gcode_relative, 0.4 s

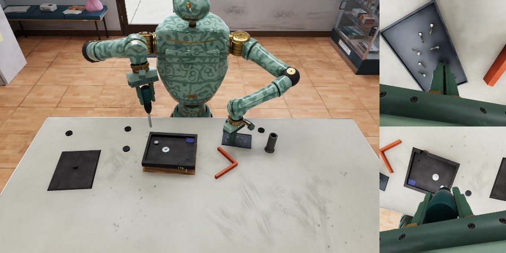R 539 -180 336, 22 12 -97, 47 -88 0, 37. L 443 204 15, 0 0 -100, 67 -74 0, 2. Base. Camera 1406 -3 991, -74 -1 -68, -1 100 0

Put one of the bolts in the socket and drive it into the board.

T1 G91 G1 X-0.3 Y9.3 Z-0.3 A0.0 B0.1 C0.8 S0.1
T2 G91 G1 X0.7 Y-0.1 Z8.9 A0.0 B0.0 C0.0 S0.4
